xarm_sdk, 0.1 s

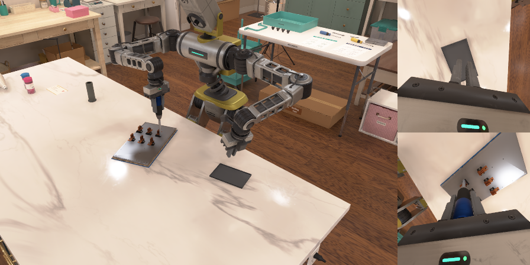R 357 -20 927, 0 2 -100, 100 -5 0, 31. L 347 393 873, -12 -32 -94, -94 34 0, 11. Base. Camera 1246 1035 1683, -62 -56 -54, -67 74 0
right.set_servo_cartesian([357.1, -20.4, 927.1, -179.9, -1.2, 87.2])
right.set_gripper_position(239)
left.set_servo_cartesian([347.4, 393.1, 872.6, 179.7, -20.1, -110.0])
left.set_gripper_position(85)
base.move(0.0, 0.0, 0.0)

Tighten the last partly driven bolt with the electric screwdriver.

right.set_servo_cartesian([357.6, -20.0, 927.1, -180.1, -1.5, 87.2])
right.set_gripper_position(0)
left.set_servo_cartesian([347.4, 393.1, 872.4, 179.8, -20.1, -110.0])
base.move(0.1, -0.1, 0.0)
